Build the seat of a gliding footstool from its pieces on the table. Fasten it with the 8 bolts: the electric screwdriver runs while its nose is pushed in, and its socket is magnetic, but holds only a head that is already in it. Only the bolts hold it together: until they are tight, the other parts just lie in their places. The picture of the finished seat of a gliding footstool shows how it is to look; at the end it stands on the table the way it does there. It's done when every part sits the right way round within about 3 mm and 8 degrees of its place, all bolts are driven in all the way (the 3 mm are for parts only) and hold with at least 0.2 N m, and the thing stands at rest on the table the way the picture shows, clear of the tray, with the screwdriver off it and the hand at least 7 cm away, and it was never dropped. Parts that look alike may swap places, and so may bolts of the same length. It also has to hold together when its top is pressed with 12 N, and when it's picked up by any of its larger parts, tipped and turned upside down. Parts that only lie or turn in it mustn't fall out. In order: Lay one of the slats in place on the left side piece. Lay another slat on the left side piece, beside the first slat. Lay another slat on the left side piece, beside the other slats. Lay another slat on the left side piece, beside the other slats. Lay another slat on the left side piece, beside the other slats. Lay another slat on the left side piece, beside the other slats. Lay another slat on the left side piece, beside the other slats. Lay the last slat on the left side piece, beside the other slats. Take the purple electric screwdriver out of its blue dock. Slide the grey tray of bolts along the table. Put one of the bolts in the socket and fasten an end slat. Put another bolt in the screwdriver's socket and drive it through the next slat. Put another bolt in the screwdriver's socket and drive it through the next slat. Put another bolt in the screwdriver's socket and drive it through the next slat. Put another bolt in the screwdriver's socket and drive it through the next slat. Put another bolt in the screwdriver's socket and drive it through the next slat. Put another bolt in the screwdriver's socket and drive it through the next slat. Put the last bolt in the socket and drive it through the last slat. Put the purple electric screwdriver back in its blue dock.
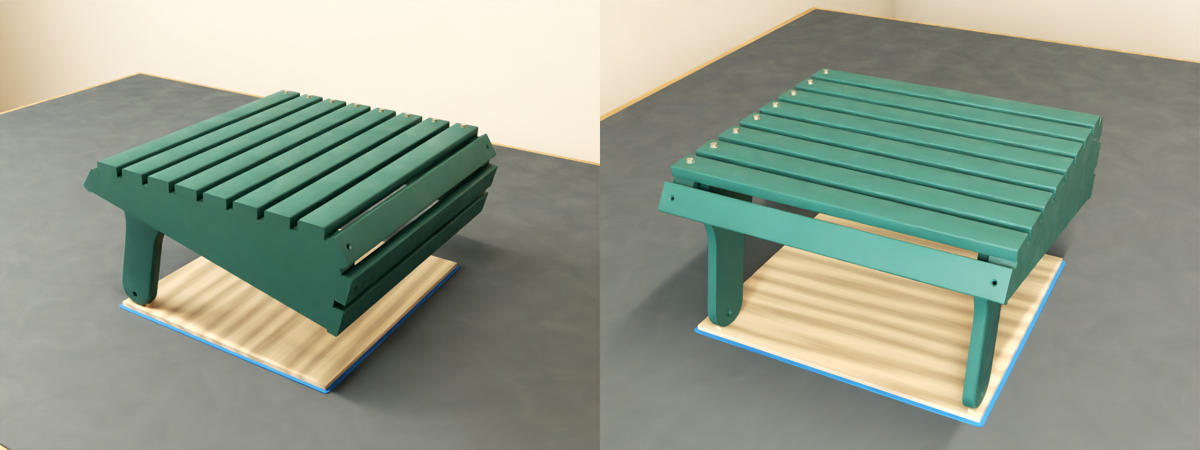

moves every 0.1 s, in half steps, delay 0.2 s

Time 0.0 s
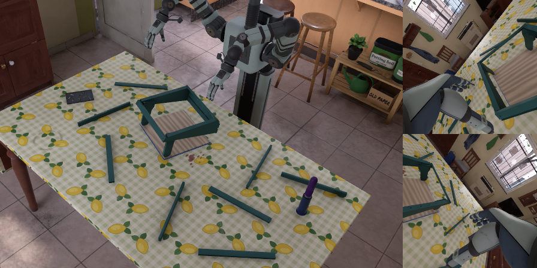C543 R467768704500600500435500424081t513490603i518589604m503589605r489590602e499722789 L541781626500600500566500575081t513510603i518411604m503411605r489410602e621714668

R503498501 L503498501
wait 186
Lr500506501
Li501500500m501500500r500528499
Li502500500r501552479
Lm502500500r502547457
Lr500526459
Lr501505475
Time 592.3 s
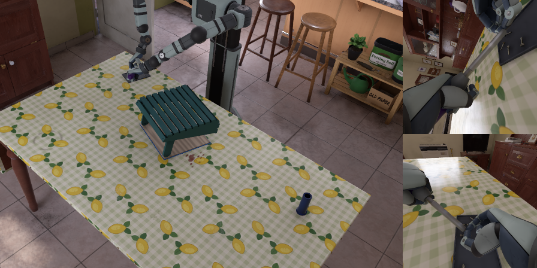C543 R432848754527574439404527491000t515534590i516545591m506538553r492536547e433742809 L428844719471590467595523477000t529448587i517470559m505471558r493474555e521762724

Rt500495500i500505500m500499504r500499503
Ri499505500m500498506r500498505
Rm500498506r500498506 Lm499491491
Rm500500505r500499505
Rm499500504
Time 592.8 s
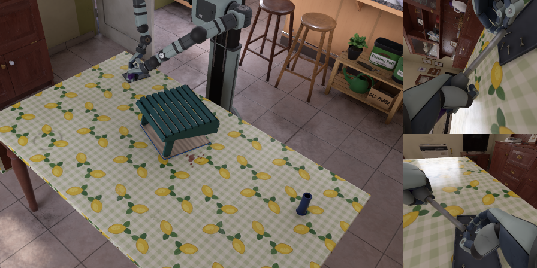C543 R432848754527574439404527491001t515530590i516549591m506537556r492535550e433742809 L427844719471590467595523477000t529448587i516470559m505471558r493474555e521762724

Rm500500502r500500502 Lm500491491
Rm500500502
Rr500500501
hold
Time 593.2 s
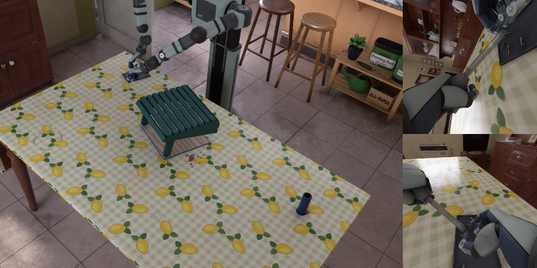C543 R432848754527574439404527491003t515528590i515551592m506536562r492534555e433742809 L427844719471590467595523477000t529448587i516470559m504471559r492474555e521762724

Li501491489
hold
hold
hold
Lm501491490
Lr499491488
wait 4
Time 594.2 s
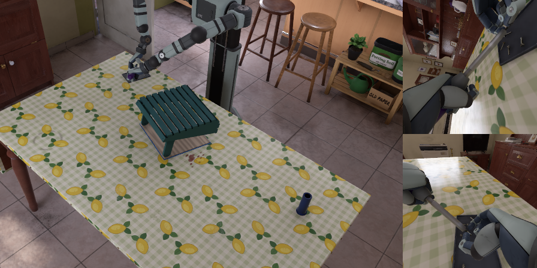C543 R432848754527574439404527491003t515528590i515551592m506536562r492534555e433742809 L427844719471590467595523477000t529448587i516470559m504471558r492474555e521762724

hold
hold
Lm500491491
hold
hold
hold
Lm499491490
hold
hold
Lr499491489
hold
Li502492489
hold
hold
Lm500491491
hold
hold
Lm501491490
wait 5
Li501492489
Lm499491491
L504490491
L503484476
L504472457497498499500
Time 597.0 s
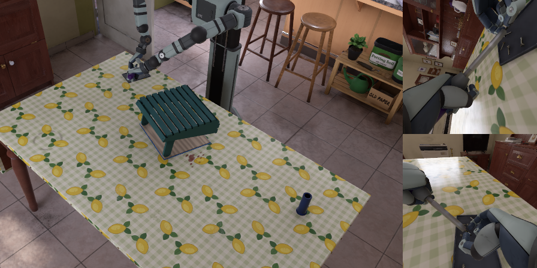C543 R432848754527574439404527491003t515528590i515551592m506536562r492534555e433742809 L427844719471590467595523477000t529448587i517470559m505471559r492474555e521762724

L509462445492496498500
L515448440482494496500
L526440443474490494500m500491490r500491489
L535430443469488494500
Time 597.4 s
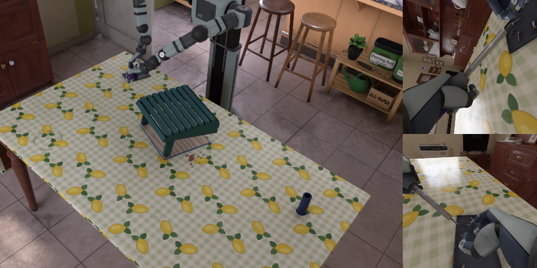C543 R432848754527574439404527491003t515528590i515551592m506536562r492534555e433742809 L428838709472589463595521478000t529448587i517470559m504471559r492474555e523759722

L541426441469488494500
L546422441472490495500e521438489
L547420443474490494500
L547420443474490494500
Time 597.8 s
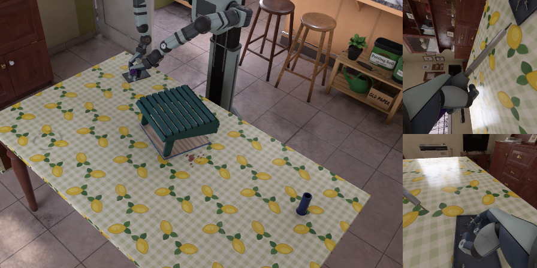C543 R432848754527574439404527491003t515528590i515551592m506536562r492534555e433742809 L435824696479579443598512482000t529448587i517470559m504471558r493474555e525745720

L545420444474490494500
L547426448477490494500
L548426447477490494500m501491490e525454496
L548426447477490494500
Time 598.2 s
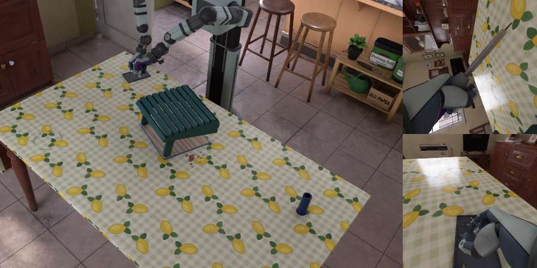C543 R432848754527574439404527491003t515528590i515551592m506536562r492534555e433742810 L445808683487568428599505487000t529448587i517470559m504471558r493474555e530732719

L549422444475490495500r499491489
L552424445474490494500
L555424446474490494500
L556428447472488495500
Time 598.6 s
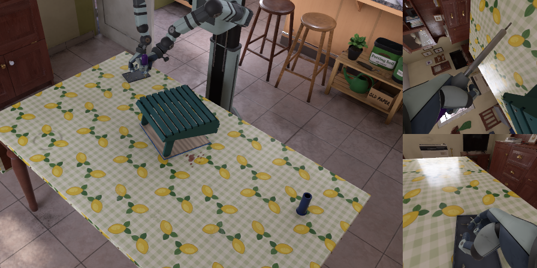C543 R432849754527574439404527491003t515528590i515551592m506536562r492534555e433742809 L454792671494554416600500493000t529448587i517470559m505471558r493474555e536721719

L555430446469488494500i500491489m499491490e519476506
L551440447468488492500
L547454452468486492500
L536470462469488494500
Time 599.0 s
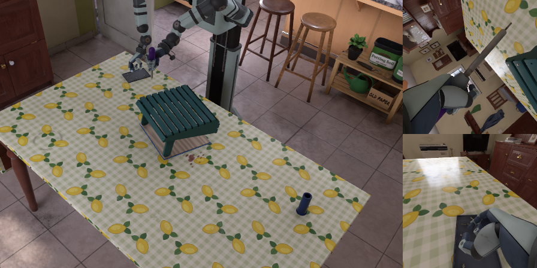C543 R432848754527574439404527491003t515528590i515551592m506536562r492534555e433742809 L466777659503535406600495502000t529448587i516470559m505471558r493474555e541713721

L527486474473490496500
L517506484480492497500i502492489
L513524491486494496500
L509530495492496498500
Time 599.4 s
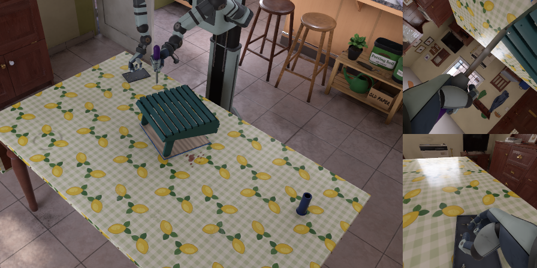C543 R432848754527574439404527491003t515528590i515551592m506536562r492534555e433742809 L473772652512514402599492511000t529448587i516470559m504471558r492474555e540713722

L504528500r499491489
L503516501
L504506503m501491491
hold
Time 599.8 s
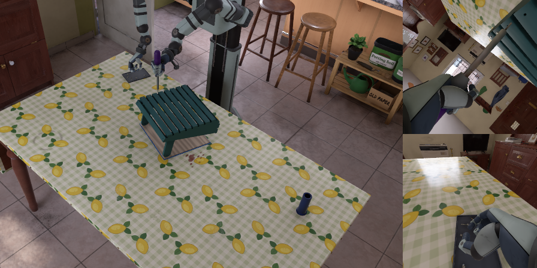C543 R432848754527574439404527491003t515528590i515551592m506536562r492534555e433742809 L473777650515509401599491514000t529448587i517470559m504471558r492474555e536718721

L504498503
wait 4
Lm499491490
hold
hold
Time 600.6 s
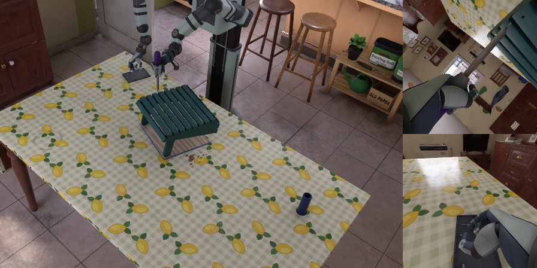C543 R432848754527574439404527491003t515528590i515551592m506536562r492534555e433742809 L474778650515509401599491514000t529448587i517470559m504471558r492474555e536719721

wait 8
Lm501491491
hold
hold
hold
hold
hold
hold
Lm499491490
hold
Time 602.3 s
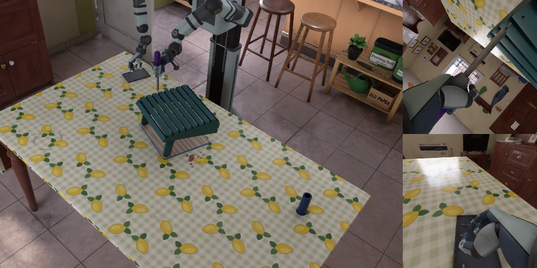C543 R432848754527574439404527491003t515528590i515551592m506536562r492534555e433742809 L474778650515509401599491514000t529448587i517470559m504471559r492474555e536719721

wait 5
Li501491489
hold
hold
L503498501
L498498496m501491490
L494498494
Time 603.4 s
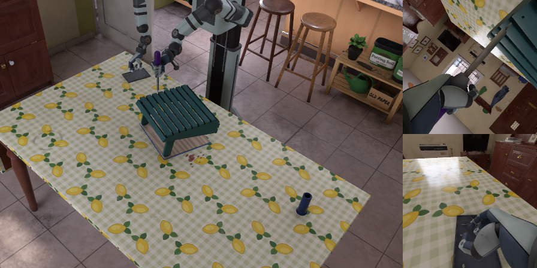C543 R432848754527574439404527491003t515528590i515551592m506536562r492534555e433742809 L474778650515509401599491514000t529448587i516470559m504471558r492474555e536719721

L493496495
L493496495
L494498494
L495498496
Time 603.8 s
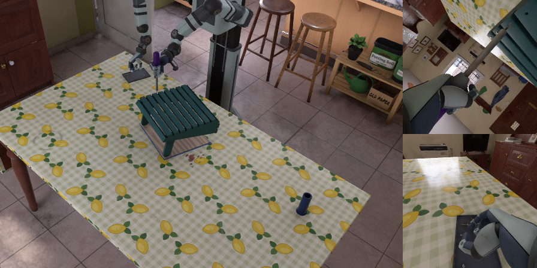C543 R432848754527574439404527491003t515528590i515551592m506536562r492534555e433742809 L472778649515509401599492514000t529448587i516470559m505471558r492474555e535720721

L499500498
L502500499m500491490
L502500499
L502498499501500502500
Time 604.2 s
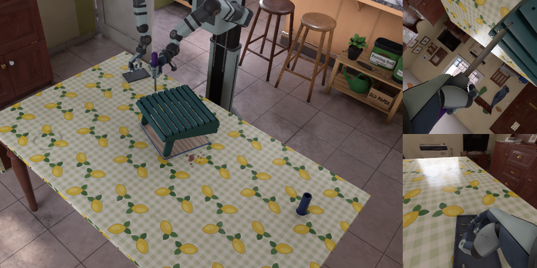C543 R432848754527574439404527491003t515528590i515551592m506536562r492534555e433742809 L471778648515509401599491514000t529448587i516470559m505471558r492474555e534721721

Lm499491491
L504498500
L503500501
L502500499
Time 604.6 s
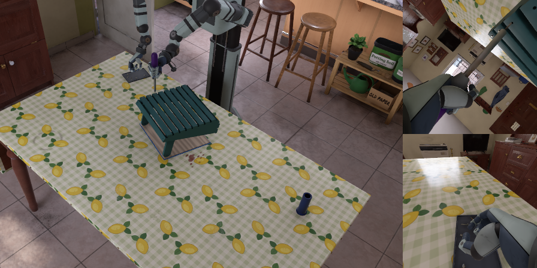C543 R432848754527574439404527491003t515528590i515551592m506536562r492534555e433742809 L470779647515509401599492514000t529448587i516470559m505471558r492474555e534722721

hold
Lm500491490
L501498502
hold
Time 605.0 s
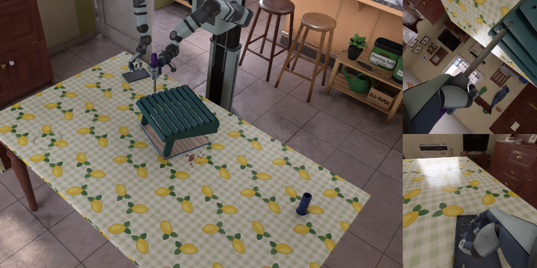C543 R432848754527574439404527491003t515528590i515551592m506536562r492534555e433742809 L470779647515509401599492514000t529448587i516470559m504471559r492474555e534722721

hold
L503500501
Li501492489
L504502503e502508492
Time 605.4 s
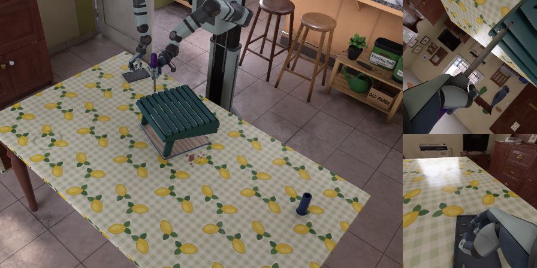C543 R432848754527574439404527491003t515528590i515551592m506536562r492534555e433742809 L470779647515509401599492514000t529448587i516470559m504471559r492474555e534722721

hold
L505504502m501491490
L504506503
L503498501
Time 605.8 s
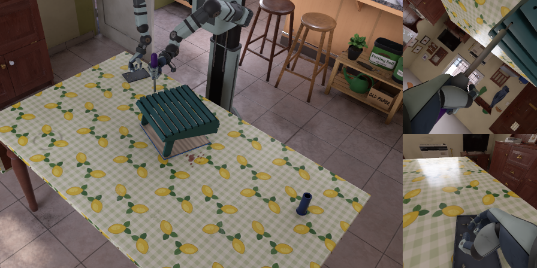C543 R432848754527574439404527491003t515528590i515551592m506536562r492534555e433742809 L470779647515509402599492514000t529448587i516470559m504471558r492474555e535722720

hold
hold
hold
hold
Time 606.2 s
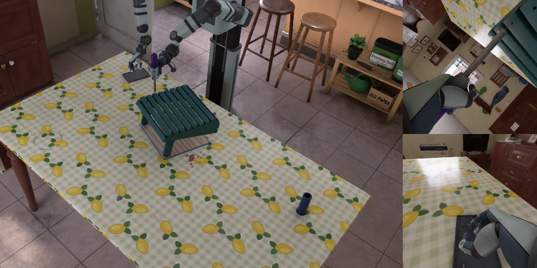C543 R432848754527574439404527491003t515528590i515551592m506536562r492534555e433742809 L470779647515510402599492514000t529448587i516470559m505471558r492474555e535722720

hold
Li502492489m500491490
hold
hold
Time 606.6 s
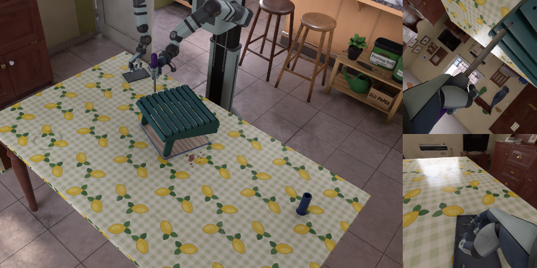C543 R432848754527574439404527491003t515528590i515551592m506536562r492534555e433742809 L470779647515510402599492514000t529448587i516470559m505471558r492474555e535722720

hold
hold
Lm499491491
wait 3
Li501492489
hold
hold
Lm500491490
hold
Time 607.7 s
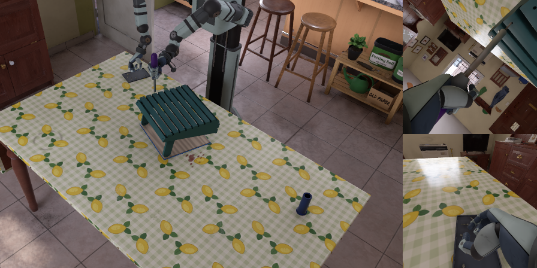C543 R432848754527574439404527491003t515528590i515551592m506536562r492534555e433742809 L470779647515510402599492514000t529448587i517470559m504471559r492474555e535722720

L504498503
hold
L506498503
L506498503m501491490
L506498503
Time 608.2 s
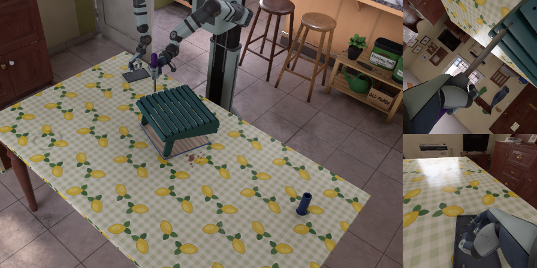C543 R432848754527574439404527491003t515528590i515551592m506536562r492534555e433742809 L470779647515510402599492514000t529448587i517470559m504471558r492474555e535722720

hold
L504496503
L502496504
L499496503
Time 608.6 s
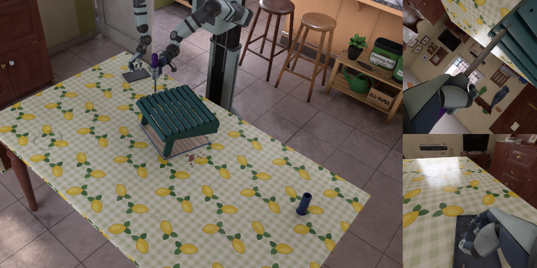C543 R432848754527574439404527491003t515528590i515551592m506536562r492534555e433742809 L471779648515509402599492514000t529448587i517470559m505471558r492474555e535722720

L500498500
L504500498
Lm499491490
L506500499
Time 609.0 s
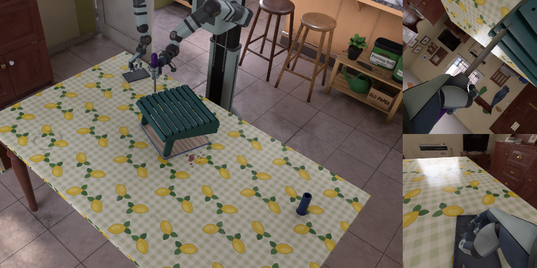C543 R432848754527574439404527491003t515528590i515551592m506536562r492534555e433742809 L470779647515509401599492514000t529448587i517470559m505471558r492474555e535722720

L505500502
L506500503
L506498506
L503498505
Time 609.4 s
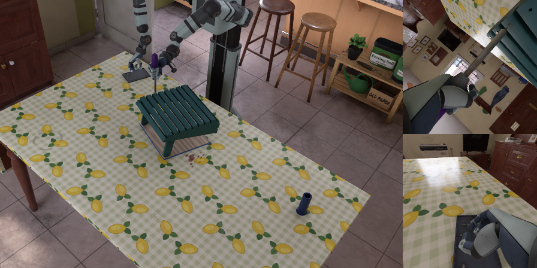C543 R432848754527574439404527491003t515528590i515551592m506536562r492534555e433742809 L471780647515509401599492514000t529448587i517470559m504471558r492474555e535722720

L500498504
L499500503
L500500500i501492489
L500500500
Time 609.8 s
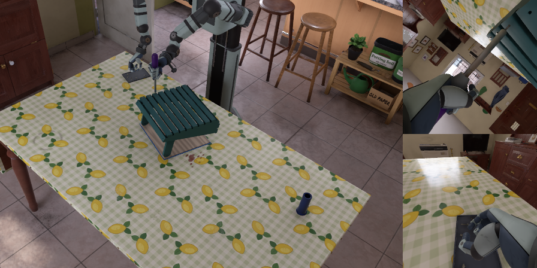C543 R432848754527574439404527491003t515528590i515551592m506536562r492534555e433742809 L471780648515509401599492514000t529448587i517470559m504471558r492474555e534722720

L502500499
L506500499m501491491
hold
L507498501
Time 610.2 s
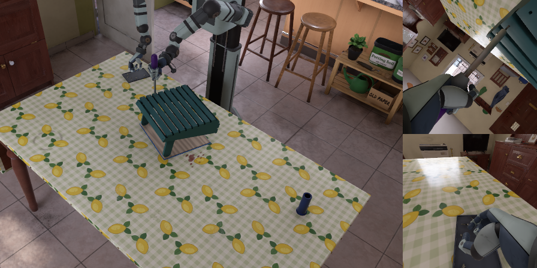C543 R432848754527574439404527491003t515528590i515551592m506536562r492534555e433742809 L470781647515509401599492514000t529448587i516470559m504471558r492474555e534723720

L506498503r500491489
L506498506
L503500505
L501500502
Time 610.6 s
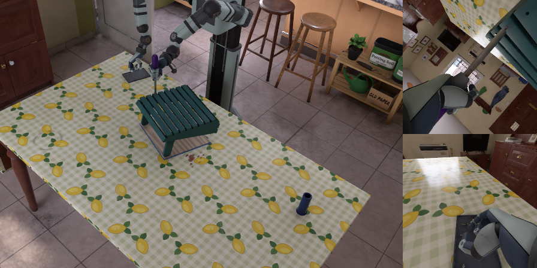C543 R432848754527574439404527491003t515528590i515551592m506536562r492534555e433742809 L471781647515509401599492514000t529448587i517470559m505471559r493474555e534723720

L500502500m499491490r499491489
L501502502
L504504503
L504506503
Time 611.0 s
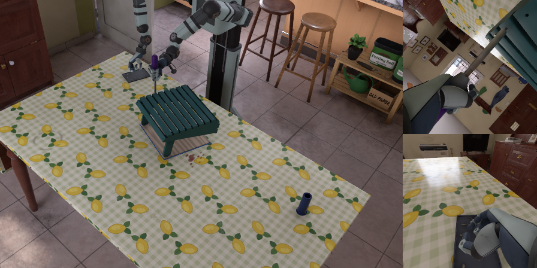C543 R432848754527574439404527491003t515528590i515551592m506536562r492534555e433742809 L471782647515509401599492514000t529448587i517470559m505471559r493474555e534723720

L504508503
L503498501
hold
L503498501500500500500
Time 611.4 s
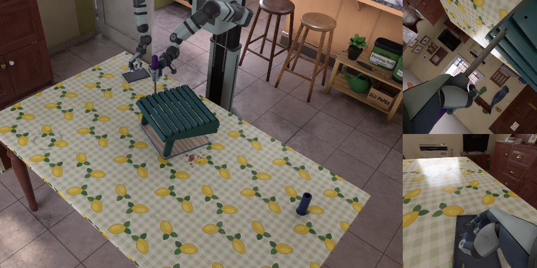C543 R432848754527574439404527491003t515528590i515551592m506536562r492534555e433742809 L471782648515509402599492514000t529448587i516470559m504471558r493474555e534724720

hold
hold
Lm501491490r499491489
hold
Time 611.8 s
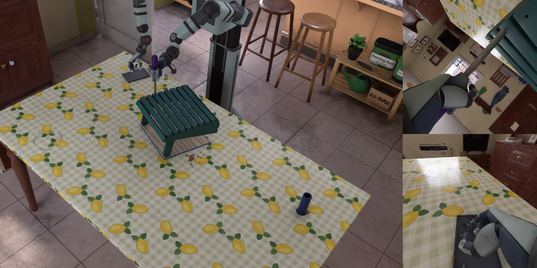C543 R432848754527574439404527491003t515528590i515551592m506536562r492534555e433742809 L471782647515509402599492514000t529448587i516470559m504471558r493474555e534724720

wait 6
Lm500491491
L503502501
L503506501
L504510503m499491490
hold
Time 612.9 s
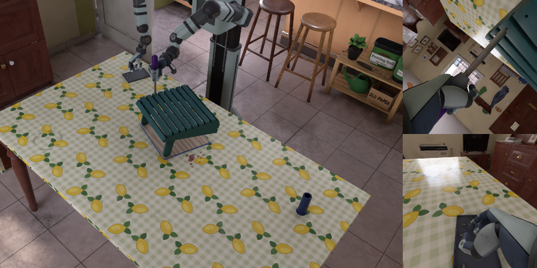C543 R432848754527574439404527491003t515528590i515551592m506536562r492534555e433742809 L471782647515509401599492514000t529448587i516470559m505471559r492474555e534724720

L503510501
L503512501
hold
hold
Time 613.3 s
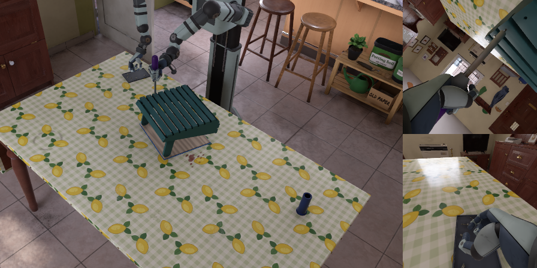C543 R432848754527574439404527491003t515528590i515551592m506536562r492534555e433742809 L471782647515509402599493514000t529448587i516470559m504471558r492474555e534724720

hold
hold
Lm501491491
hold
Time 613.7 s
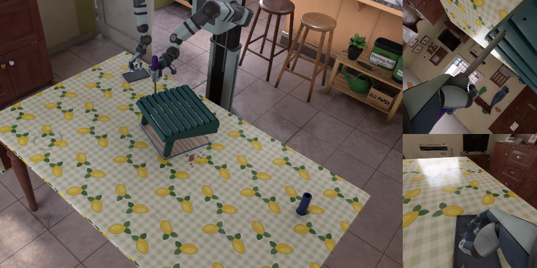C543 R432848754527574439404527491003t515528590i515551592m506536562r492534555e433742809 L471783647515510402599493514000t529448587i516470559m504471558r492474555e534725720

hold
Le470504528
hold
hold
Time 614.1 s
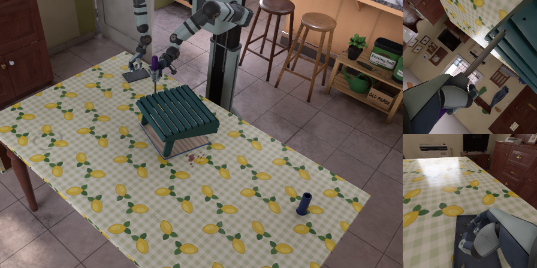C543 R432848754527574439404527491003t515528590i515551592m506536562r492534555e433742809 L471783647515510402599493514000t529448587i516470559m505471559r492474555e534725720

R499498498503498501500 L503510501m500491490
R498498492507494505500 L503510501
R496496488512490509500
R497494490514488513500
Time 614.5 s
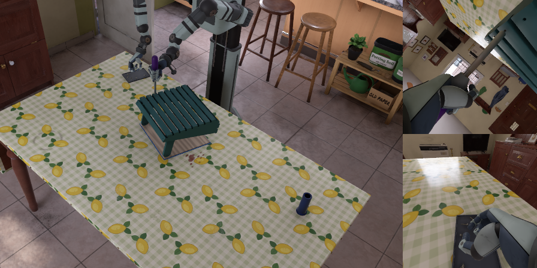C543 R432848754527575439404527490003t515528590i515551592m506536562r492534555e433742809 L471783647515509402599493514000t529448587i516470559m505471559r492474555e530724723

R498492492517484516500
R500492491524480519500
R500492491527478520500
R502492492527478520500
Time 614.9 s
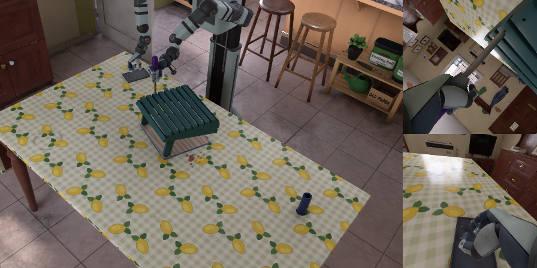C543 R431848753525582449403520484003t515528590i515551592m506536562r492534555e436738804 L471783647515510402599493514000t529448587i516470559m505471558r492474555e530724723

R503492494525478521500
R504494495525478521500
R504496498525478521500 L502508504
R504498498525480521500
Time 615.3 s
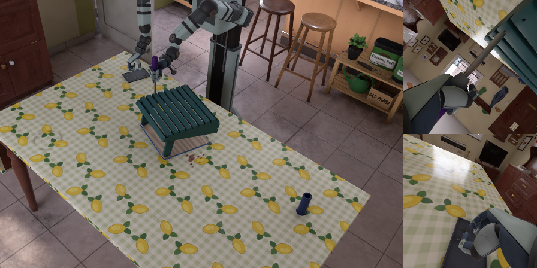C543 R431847752519593469405510471003t515528590i515551592m506536562r492534555e443734796 L471783647515510402599493514000t529448587i516470559m505471558r492474555e530724723

R504500500525480521500
R506502499523482517500
R504506500519486515500 L501510502
R504514500513488511500
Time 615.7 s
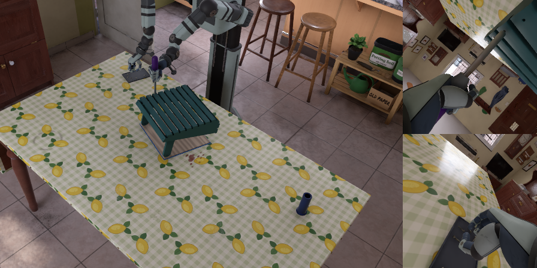C543 R431847752508599489409503458003t515528590i515551592m506536562r492534555e450732788 L471783647515510402599493514000t529448587i516470559m505471558r492474555e530724723

R503522501508492507500 L502508504
R501528502 L502508504
R501524502
hold
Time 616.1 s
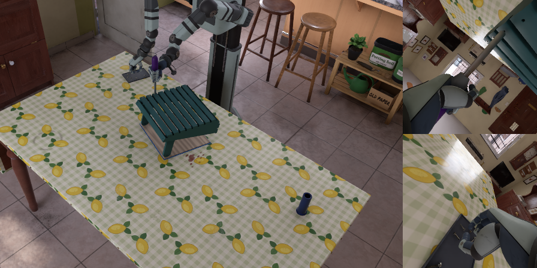C543 R431850752500600500413500450003t515528590i515551592m506536562r492534555e455735783 L471783647515510402599493514000t529448587i516470559m505471558r492474555e530724723

hold
hold
hold
hold
